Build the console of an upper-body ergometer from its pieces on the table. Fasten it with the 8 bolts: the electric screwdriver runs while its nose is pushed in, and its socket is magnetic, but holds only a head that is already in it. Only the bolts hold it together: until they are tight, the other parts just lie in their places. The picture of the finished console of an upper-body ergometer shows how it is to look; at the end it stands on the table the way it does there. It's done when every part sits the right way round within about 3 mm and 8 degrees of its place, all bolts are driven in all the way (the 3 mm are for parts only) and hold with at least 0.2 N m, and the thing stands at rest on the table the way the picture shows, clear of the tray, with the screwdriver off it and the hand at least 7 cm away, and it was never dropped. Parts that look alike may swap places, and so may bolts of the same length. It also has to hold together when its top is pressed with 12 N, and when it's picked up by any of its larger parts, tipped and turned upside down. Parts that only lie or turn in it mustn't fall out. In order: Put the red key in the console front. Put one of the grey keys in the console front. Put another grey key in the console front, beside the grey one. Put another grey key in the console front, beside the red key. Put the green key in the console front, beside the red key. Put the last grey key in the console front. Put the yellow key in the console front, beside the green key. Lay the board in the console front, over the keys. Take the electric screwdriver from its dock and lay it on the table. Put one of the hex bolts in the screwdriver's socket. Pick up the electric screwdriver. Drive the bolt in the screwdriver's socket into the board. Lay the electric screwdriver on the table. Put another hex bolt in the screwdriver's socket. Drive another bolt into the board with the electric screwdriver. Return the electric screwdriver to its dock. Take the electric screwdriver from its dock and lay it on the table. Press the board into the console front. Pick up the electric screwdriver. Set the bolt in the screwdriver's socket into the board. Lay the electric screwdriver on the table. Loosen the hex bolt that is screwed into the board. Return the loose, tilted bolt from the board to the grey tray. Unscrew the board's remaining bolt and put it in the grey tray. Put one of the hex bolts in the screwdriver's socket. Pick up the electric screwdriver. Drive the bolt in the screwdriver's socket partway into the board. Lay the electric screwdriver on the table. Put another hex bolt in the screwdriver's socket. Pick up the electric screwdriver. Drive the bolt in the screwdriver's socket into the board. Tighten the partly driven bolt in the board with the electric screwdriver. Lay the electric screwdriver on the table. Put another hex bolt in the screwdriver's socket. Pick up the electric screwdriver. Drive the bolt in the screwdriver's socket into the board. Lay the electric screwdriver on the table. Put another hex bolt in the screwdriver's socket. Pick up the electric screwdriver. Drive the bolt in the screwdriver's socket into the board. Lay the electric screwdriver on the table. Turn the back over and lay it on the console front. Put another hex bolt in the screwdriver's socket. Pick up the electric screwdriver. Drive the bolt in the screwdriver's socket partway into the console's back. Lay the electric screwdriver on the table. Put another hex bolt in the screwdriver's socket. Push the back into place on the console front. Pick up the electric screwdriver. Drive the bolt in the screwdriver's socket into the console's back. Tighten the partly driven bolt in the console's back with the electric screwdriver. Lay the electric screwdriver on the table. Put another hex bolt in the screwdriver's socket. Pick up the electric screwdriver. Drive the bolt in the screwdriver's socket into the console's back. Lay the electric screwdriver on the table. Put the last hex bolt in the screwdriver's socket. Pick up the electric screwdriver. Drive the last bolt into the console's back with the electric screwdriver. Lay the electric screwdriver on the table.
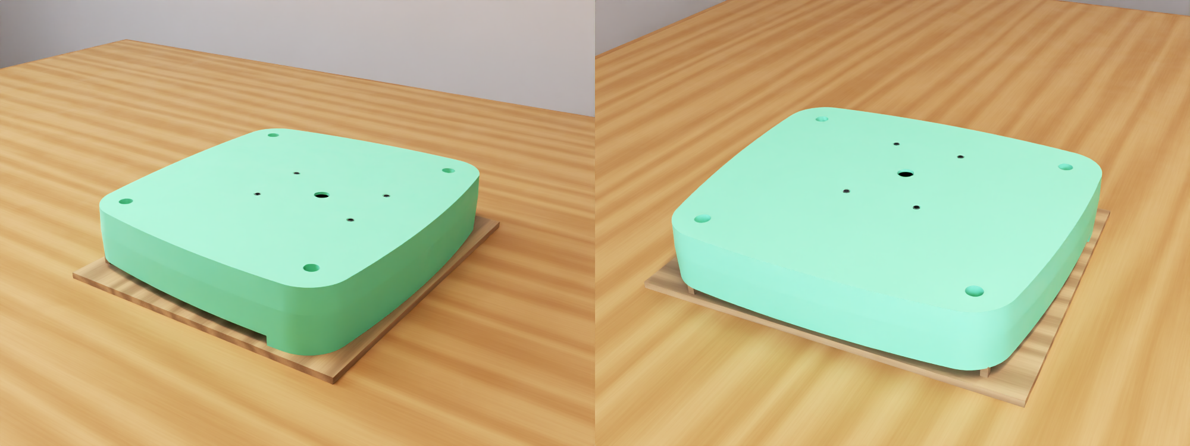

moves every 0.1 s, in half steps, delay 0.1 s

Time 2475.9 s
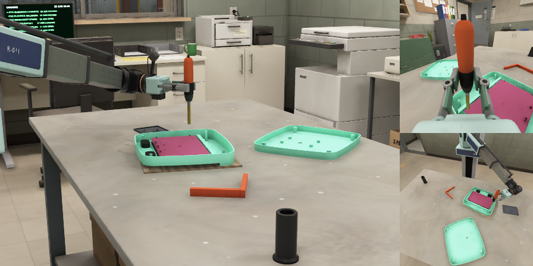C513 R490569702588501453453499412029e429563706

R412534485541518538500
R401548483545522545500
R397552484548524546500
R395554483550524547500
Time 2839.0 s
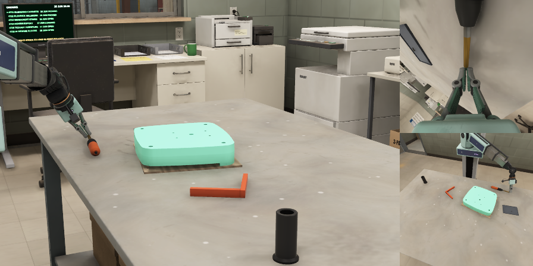C513 R404612721538582543422553468002e377558672

R506500498478500526500
R506500498475500535500
R506500500477500541500
R504498500480500542500
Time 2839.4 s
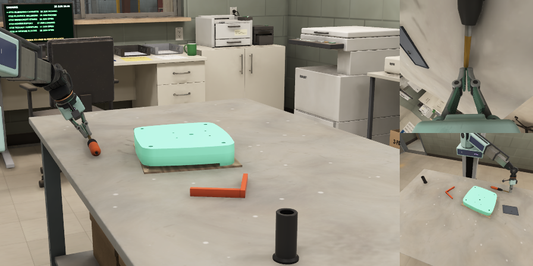C513 R404612720530589534417542463002e382554677

R502498506483500539500
R499498509487500533500
R499498509492498523500
hold
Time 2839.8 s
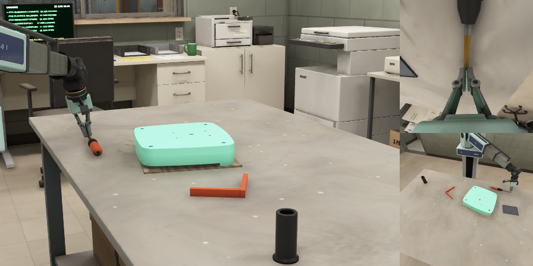C513 R404613721509597524410518460002e393550683

hold
hold
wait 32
R500500500500500500514
R500500500500500500505
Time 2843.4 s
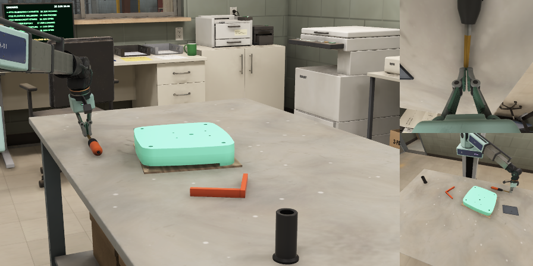C513 R404613721503597522410513459002e395550685

hold
hold
hold
R498488501
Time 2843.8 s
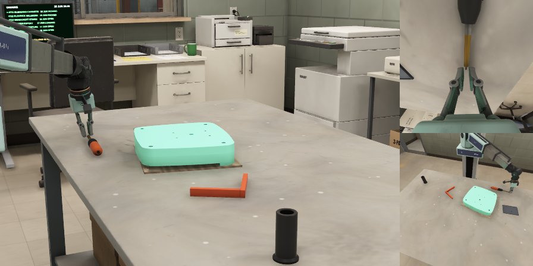C513 R404612721503597522410513459011e395550685

R498472501500502500510
R503462486496502501500
R511466463492504501522
R525478428484506504500
